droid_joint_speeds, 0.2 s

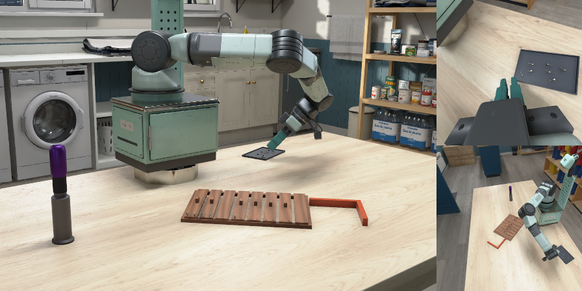R joints -39 86 58 83 -42 79 -116, 66 379 816, -44 -49 -75, -67 74 -9, 10. Camera 1345 -839 1243, -77 59 -24, 61 79 1

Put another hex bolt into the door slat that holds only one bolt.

[-0.36, 0.08, 0.08, 0.00, -0.25, 0.08, -0.51, 0.89]
